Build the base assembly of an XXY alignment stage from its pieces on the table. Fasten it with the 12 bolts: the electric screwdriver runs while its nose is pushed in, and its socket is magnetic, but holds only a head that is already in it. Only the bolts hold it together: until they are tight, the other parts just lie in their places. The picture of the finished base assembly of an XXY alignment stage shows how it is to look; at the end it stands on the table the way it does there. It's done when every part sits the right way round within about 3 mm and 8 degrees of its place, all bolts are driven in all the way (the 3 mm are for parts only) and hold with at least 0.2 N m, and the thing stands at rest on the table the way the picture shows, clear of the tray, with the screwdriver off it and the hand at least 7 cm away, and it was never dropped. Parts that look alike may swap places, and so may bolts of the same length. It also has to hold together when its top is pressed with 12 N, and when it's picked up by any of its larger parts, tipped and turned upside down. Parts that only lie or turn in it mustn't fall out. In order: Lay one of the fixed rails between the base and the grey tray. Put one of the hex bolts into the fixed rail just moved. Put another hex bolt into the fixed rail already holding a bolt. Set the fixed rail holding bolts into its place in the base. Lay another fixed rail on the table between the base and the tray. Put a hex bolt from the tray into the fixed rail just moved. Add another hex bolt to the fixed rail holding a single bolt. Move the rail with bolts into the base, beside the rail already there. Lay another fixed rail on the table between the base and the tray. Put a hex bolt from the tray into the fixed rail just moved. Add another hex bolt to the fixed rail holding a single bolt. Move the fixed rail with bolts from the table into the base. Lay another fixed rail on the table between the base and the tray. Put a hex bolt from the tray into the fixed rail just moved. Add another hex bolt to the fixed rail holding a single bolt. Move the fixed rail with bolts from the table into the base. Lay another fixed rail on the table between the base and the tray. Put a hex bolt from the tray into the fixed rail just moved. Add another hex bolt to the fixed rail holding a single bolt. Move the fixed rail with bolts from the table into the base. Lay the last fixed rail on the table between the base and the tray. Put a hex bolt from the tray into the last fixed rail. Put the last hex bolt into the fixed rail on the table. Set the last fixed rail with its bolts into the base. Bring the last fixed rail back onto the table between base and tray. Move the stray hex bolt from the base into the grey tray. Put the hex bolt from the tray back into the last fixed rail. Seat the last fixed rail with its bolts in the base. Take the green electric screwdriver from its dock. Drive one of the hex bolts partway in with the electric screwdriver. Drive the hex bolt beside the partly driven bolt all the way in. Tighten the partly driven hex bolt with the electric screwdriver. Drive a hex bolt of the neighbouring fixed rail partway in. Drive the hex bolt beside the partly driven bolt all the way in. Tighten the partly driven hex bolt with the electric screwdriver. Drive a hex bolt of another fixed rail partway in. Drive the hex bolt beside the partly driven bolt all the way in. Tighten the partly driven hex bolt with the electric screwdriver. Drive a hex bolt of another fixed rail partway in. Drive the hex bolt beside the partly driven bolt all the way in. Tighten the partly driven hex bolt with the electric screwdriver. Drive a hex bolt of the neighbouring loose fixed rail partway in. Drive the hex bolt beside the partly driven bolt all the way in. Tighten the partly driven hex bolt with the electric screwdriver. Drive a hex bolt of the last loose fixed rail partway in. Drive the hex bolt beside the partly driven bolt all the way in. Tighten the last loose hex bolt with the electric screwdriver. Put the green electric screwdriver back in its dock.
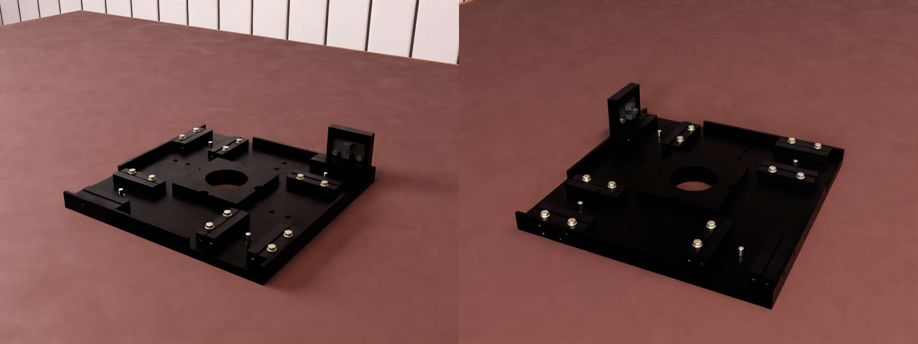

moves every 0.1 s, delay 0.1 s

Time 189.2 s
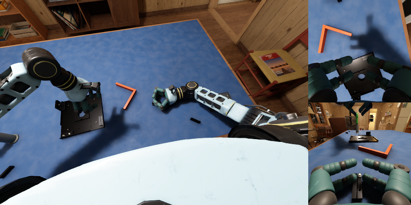C563 R497640325403513479479500598009t519488609i519513609m481513609r481487609e592598280 L440610308520598497487500401026t519521609i519479609m481479609r481521609e380567251

R511494502501500496500
R517493503502500490500e520481506
R523493504504500483500
R531493505506500473500
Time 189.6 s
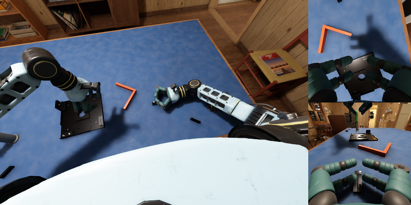C563 R501638327405522479479500598009t519488609i519513609m481513609r481487609e597594281 L440610308520598497487500401026t519521609i519479609m481479609r481521609e380567251

R537492505508500465500
R539492505509500462500
R537493505509500464500
R530494504507500471500
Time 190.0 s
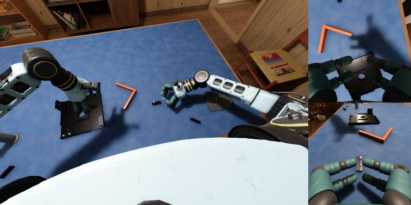C563 R513638328420557482479501598009t519488609i519513609m481513609r481487609e608579285 L440610308520598497487500401026t519521609i519479609m481479609r481521609e380567251

R522495504505500478500
R513497503503500486500
R507498501
hold
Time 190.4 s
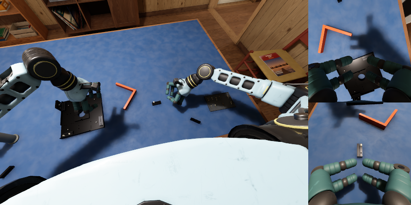C563 R519637329432572485479500598009t519488609i519513609m481513609r481487609e610574286 L440610308520598497487500401026t519521609i519479609m481479609r481521609e380567251

hold
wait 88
R502500499501501500500t500501500i500499500m500499500
R506500499501504499500t500503498i500496498m500496498r500503498
R514500498501509497500t500505497i500493496m500493496r500506496
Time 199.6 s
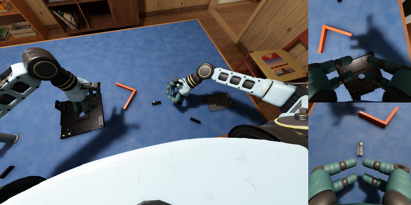C563 R519637329433572485479500598009t519488609i519513609m481513609r481487609e610574286 L440610308520598497487500401026t519521609i519479609m481479609r481521609e380567251

R526500497501517494500t500505496i500492495m500492495r500508495
R538499496501525492500t500499502i500501502m500501502r500499502
R549499495500533489500i500504503m500504503
R556499493499538488500
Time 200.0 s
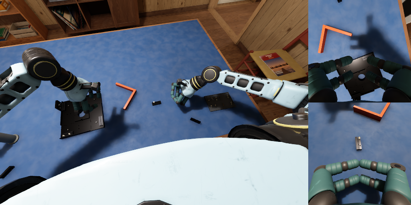C563 R528637329436577499498500600000t519491608i519508607m481508607r481492607e617564280 L440610308520598497487500401026t519521609i519479609m481479609r481521609e380567251

R560499492497542487500
R562499491496543488500t500499500
R562499492495544488500
R562500492493544488500
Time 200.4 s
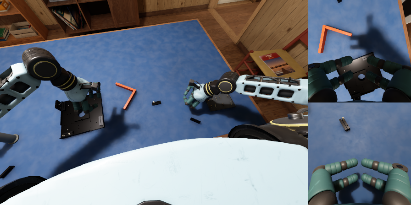C563 R545638328449584519536500593006t519489610i519511609m481511609r481489609e622551274 L440610308520598497487500401026t519521609i519479609m481479609r481521609e380567251

R562500493491544489500
R563499494490545490500
R563498496489545491500
R562498497489544492500
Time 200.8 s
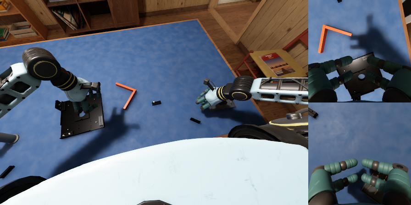C563 R566638325472591530574501567006t519489609i519511609m481511609r481489609e623538269 L440610308520598497487500401026t519521609i519479609m481479609r481521609e380567251

R557498499489540493500
R550499498490535495500
R538500498492527496500
R527500498494519498500
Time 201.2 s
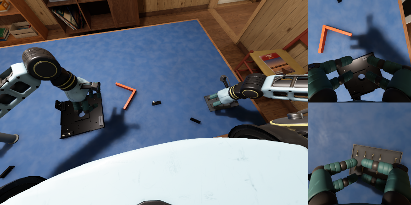C563 R586638324492596527597500526006t519489609i519511609m481511609r481489609e622531266 L440610308520598497487500401026t519521609i519479609m481479609r481521609e380567251

hold
R507500499
hold
hold
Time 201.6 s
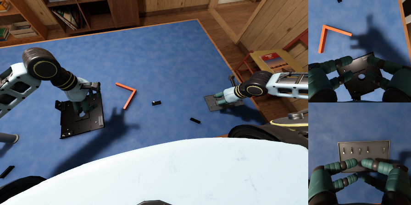C563 R591638323497597523599500514006t519489609i519511609m481511609r481489609e622530265 L440610308520598497487500401026t519521609i519479609m481479609r481521609e380567251

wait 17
R499501503500501500500
R498503507500502499500
R497507516500503500500
R496510524500504500500
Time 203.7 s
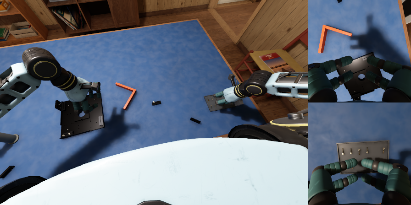C563 R592638324497597523599500513006t519489609i519511609m481511609r481489609e623532266 L440610308520598497487500401026t519521609i519479609m481479609r481521609e380567251

R495513529500504500500
R495515529500504500500
R497516522
R498517514501502500500
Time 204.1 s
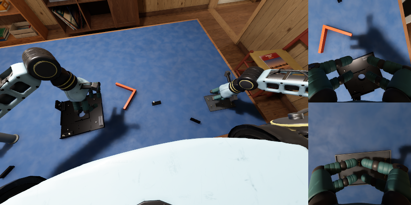C563 R590642332498597522600500509006t519489609i519511609m481511609r481489609e623541270 L440610308520598497487500401026t519521609i519479609m481479609r481521609e380567251

R499515507
R499513503
R499510501
R500507500
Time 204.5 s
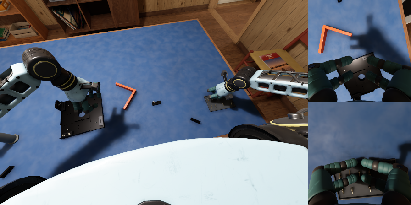C563 R590648336498597523600500507006t519489609i519511609m481511609r481489609e622548273 L440610308520598497487500401026t519521609i519479609m481479609r481521609e380567251

R500505499
hold
Rr500500501
R500503498
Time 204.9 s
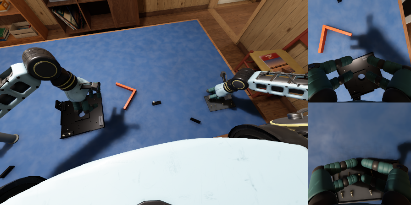C563 R590649336498597523600500507006t519489609i519511609m481511608r481489608e622548273 L440610308520598497487500401026t519521609i519479609m481479609r481521609e380567251

Rt500505500i500495501m500496502r500504502
Ri500495500
Rt500505500i500495500
Rt500504500i500496500m500497502r500503502
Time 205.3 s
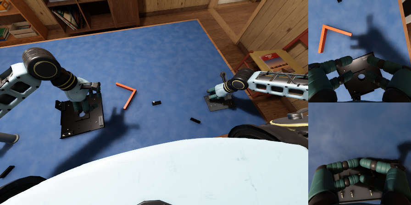C563 R590649336499597523600500507000t519493610i519508609m481507608r481493608e622548273 L440610308520598497487500401026t519521609i519479609m481479609r481521609e380567252

Rt500502498i500497498m500499500r500501500
Rt500503498i500496497m500498499r500502499
Rt500502497i500496496
hold
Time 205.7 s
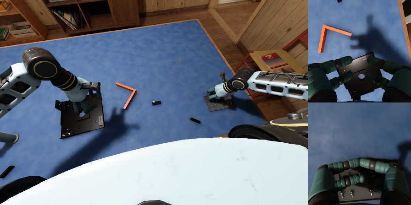C563 R590649336498597523600500507000t519494609i519506609m481505607r481495607e622548273 L440610308520598497487500401026t519521609i519479609m481479609r481521609e380567252

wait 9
R501501499
R501498499
R501494499
R499487499500499500500
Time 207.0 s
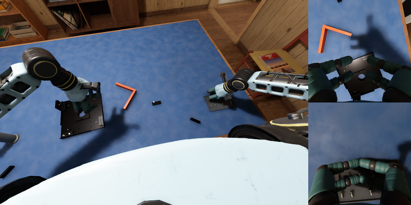C563 R590649336498597523600500507000t519494608i519506608m481505607r481495607e622548273 L440610308520598497487500401026t519521609i519479609m481479609r481521609e380567251

R497479499500498500500t500503498i500496497m500498499r500502499
R492474498501493500500i500495497m500497498r500503498
R487473497501487500500t500504498
R479475496501478500500i500494496m500496497r500504497
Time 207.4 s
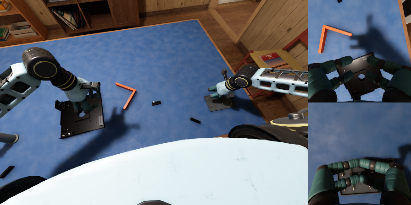C563 R588642336497597524599500513000t519494608i519506608m481505607r481495607e623543271 L440610308520598497487500401026t519521609i519479609m481479609r481521609e380567251

R472479496502470500500t500504497
R465485496502462501500t500504497i500493495m500495497r500505497
R460492495503457502500t500505496m500495496r500506496
R457498494503456503500i500492494m500494495
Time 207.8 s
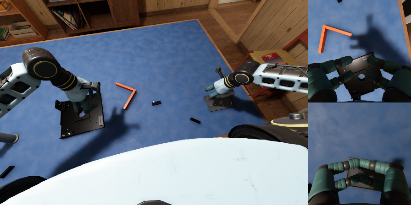C563 R578637335488597523588499547000t519495608i519506608m481505607r481495607e623543271 L440610308520598497487500401026t519521609i519479609m481479609r481521609e380567251

R457500494504457503500i500491494m500493495r500507495
R455501493505460505500t500505496
R453501493506463507500
R450499493506465511500
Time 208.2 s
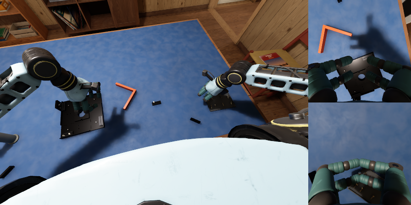C563 R564637334475595519560500580000t519495608i519505608m481505608r481495608e622548274 L440610308520598497487500401026t519521609i519479609m481479609r481521609e380567251

R448497493507466514500
R444497493506467516500
R441499492506467518500
R438501492504467519500e486536518
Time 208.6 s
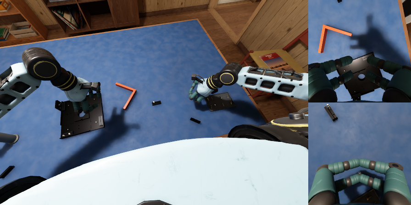C563 R546637333455589512527500596000t519495608i519505608m481505608r481495608e620556277 L440610308520598497487500401026t519521609i519479609m481479609r481521609e380567251

R437502491503466519500
R442501492501469518500
R448500492500472516500
R459500494499478513500
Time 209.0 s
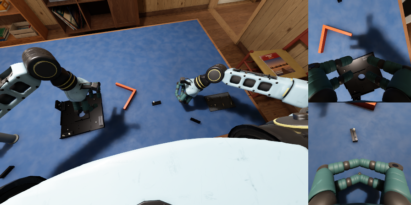C563 R527637330438578496494501600000t519495608i519505608m481504607r481496607e614568283 L440610308520598497487500401026t519521609i519479609m481479609r481521609e380567251

R470500495499484509500
R482500497500490506500
hold
Rm500494495
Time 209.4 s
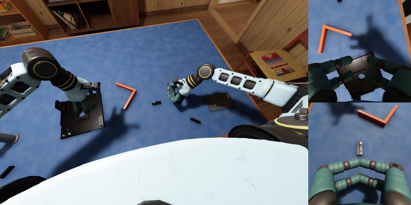C563 R519637329433573486479500598000t519495608i519505608m481504607r481496607e610574286 L440610308520598497487500401026t519521609i519479609m481479609r481521609e380567251

R499500499
hold
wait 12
R497499499499500501500
R492499499499500503500
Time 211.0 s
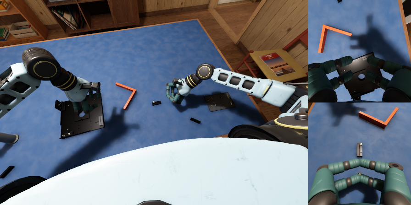C563 R518637329432572486479500598000t519495608i519505608m481504607r481496607e610574286 L440610308520598497487500401026t519521609i519479609m481479609r481521609e380567251

R484499497498499507500
R475498495497499511500
R468499494497500514500
R465501494497500515500
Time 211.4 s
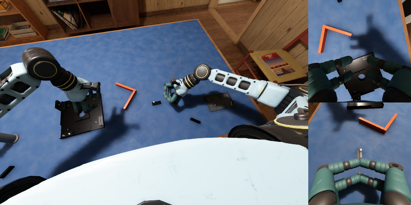C563 R512637328426565483478501598000t519495608i519505608m481504607r481496607e607578287 L440610308520598497487500401026t519521609i519479609m481479609r481521609e380567251

R469504495497500514500r500506495
R475508495497500512500
R483509496498501510500
R489509496499501507500
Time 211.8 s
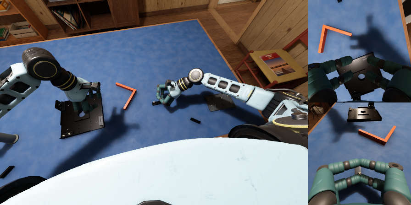C563 R503638327418554481478501598000t519495608i519505608m481504607r481496607e603584287 L440610308520598497487500401026t519521609i519479609m481479609r481521609e380567251

R494508497
R497506498500500502500t500504497i500493495m500496496r500504496
R498506499t500502499i500497498m500499499r500501499
R499505499
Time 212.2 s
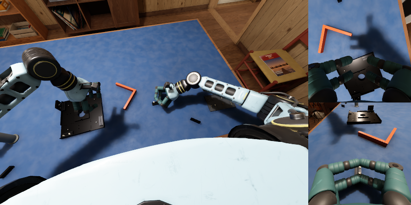C563 R501640327416551481478500598000t519494608i519505609m481504607r481496607e601587286 L440610308520598497487500401026t519521609i519479609m481479609r481521609e380567251

R499504499
R499503499
R499502499
R499502499
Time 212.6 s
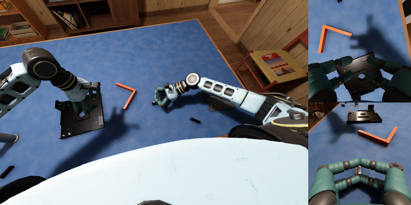C563 R501642326416551481478500598000t519494609i519506609m481504607r481496607e600587286 L440610308520598497487500401026t519521609i519479609m481479609r481521609e380567251

Ri500496497
R499501499
R499501499
R498501499
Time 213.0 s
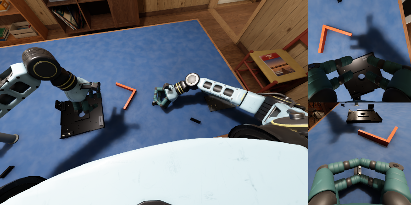C563 R500642326416551481478500598000t519494609i519506609m481504607r481496607e600588286 L440610308520598497487500401026t519521609i519479609m481479609r481521609e380567251

R499500499499500501500
R499500499499500503500
R500499499498500507500
R501499499498500511500
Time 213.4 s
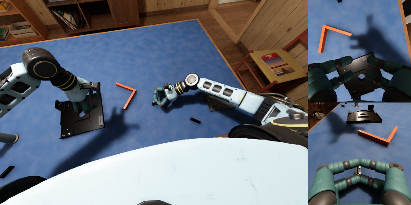C563 R500642326415549481478501598000t519494609i519506609m481504607r481496607e600588286 L440610308520598497487500401026t519521609i519479609m481479609r481521609e380567251

R502499499497500514500
R503499499496500516500
R504499500496500517500
R504498500496501517500
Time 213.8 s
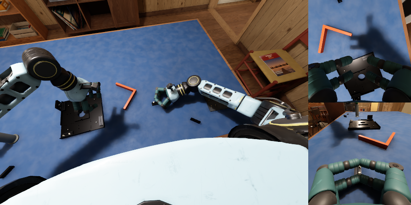C563 R501642326408534479478501597000t519494609i519506609m481504607r481496607e598592283 L440610308520598497487500401026t519521609i519479609m481479609r481521609e380567251

R504498500496501517500
R504499500496501517500
R503499500497500514500
hold
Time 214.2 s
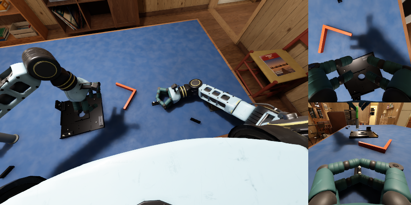C563 R502641327404517478478501598000t519494609i519506609m481504607r481496607e594597280 L440610308520598497487500401026t519521609i519479609m481479609r481521609e380567251

hold
hold
hold
hold
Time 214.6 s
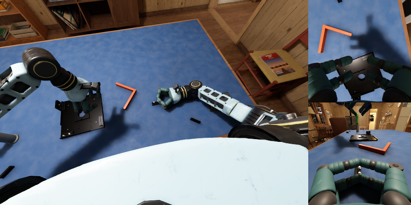C563 R502641327403513478478501598000t519494609i519506609m481504607r481496607e593598280 L440610308520598497487500401026t519521609i519479609m481479609r481521609e380567251

hold
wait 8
L501500499
Rt500501499i500498498m500501500r500499500 L504501500
Rt500497499i500503499m500505501r500495501 L509503501501499501500
